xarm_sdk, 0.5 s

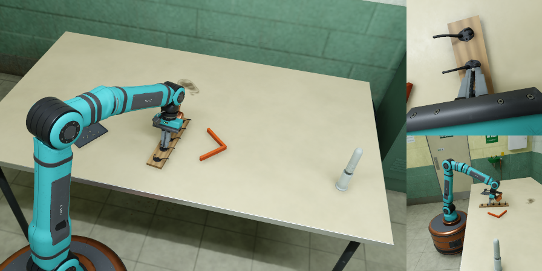R 654 -13 28, -33 -10 -94, -29 96 0, 6. Base. Camera -185 -754 1199, 59 39 -71, 59 -80 5
arm.set_servo_cartesian([653.8, -12.8, 28.2, -179.9, -20.2, -163.4])
arm.set_gripper_position(47)
base.move(0.0, 0.0, 0.0)

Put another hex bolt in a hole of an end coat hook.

arm.set_servo_cartesian([654.1, -13.1, 28.4, -180.0, -20.2, -163.3])
arm.set_gripper_position(94)
